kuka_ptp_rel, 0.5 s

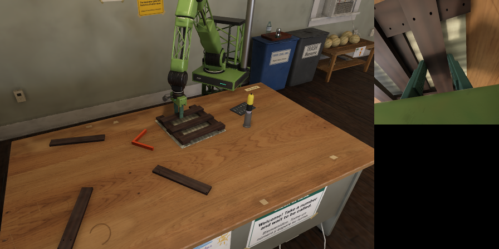R joints -8 38 122 0 19 -146, 715 96 43, 1 0 -100, -44 -90 0, 47. Torso joints 569. Base. Camera 1825 845 876, -70 -44 -56, -52 85 -1

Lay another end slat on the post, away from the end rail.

PTP_REL {A1 -0.03, A2 0.29, A3 0.09, A4 0.01, A5 -0.39, A6 0.01}
GRIP(37.1)
